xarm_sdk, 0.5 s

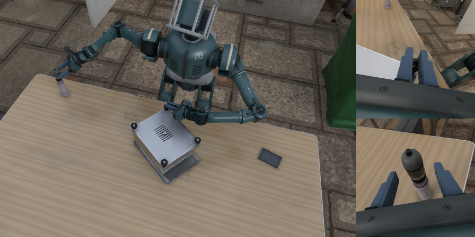R 255 -690 182, 43 -73 -53, -87 -50 -1, 60. L 326 -43 192, -37 -89 -27, -92 40 -4, 11. Base. Camera 1210 154 1332, -58 -9 -81, -23 97 6
right.set_servo_cartesian([255.3, -690.2, 182.4, -179.3, -57.9, -60.7])
right.set_gripper_position(461)
left.set_servo_cartesian([326.3, -43.2, 192.0, -171.3, -74.2, -121.8])
left.set_gripper_position(82)
base.move(0.0, 0.0, 0.0)

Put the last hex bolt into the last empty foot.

right.set_servo_cartesian([255.1, -690.0, 182.1, -179.2, -58.0, -60.8])
left.set_servo_cartesian([326.2, -43.1, 184.1, -171.3, -74.2, -121.7])
left.set_gripper_position(0)
